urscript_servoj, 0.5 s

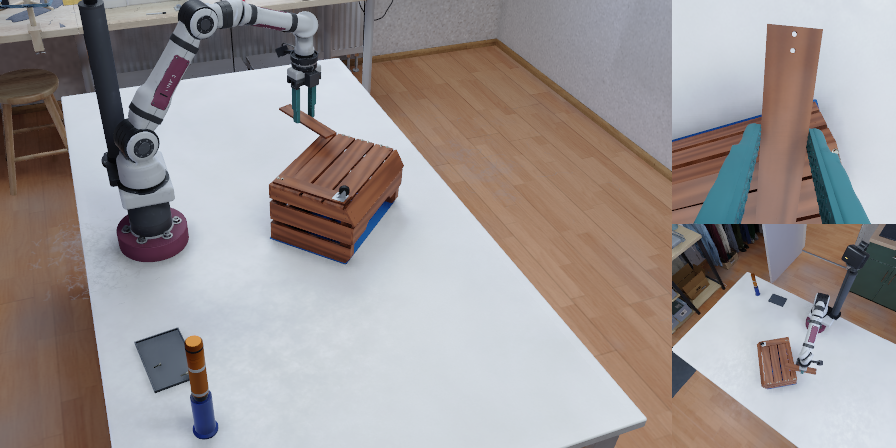R joints -15 30 81 -23 82 60, 432 114 217, -1 1 -100, 93 36 -1, 37. Camera -82 -1475 1144, 28 74 -61, 94 -35 2
servoj([-0.2540, 0.5313, 1.4104, -0.4069, 1.4365, 1.0478])
rq_move(139)

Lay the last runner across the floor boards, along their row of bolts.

servoj([-0.0878, 0.8196, 0.8851, -0.5383, 1.7338, 0.5083])
rq_move(169)
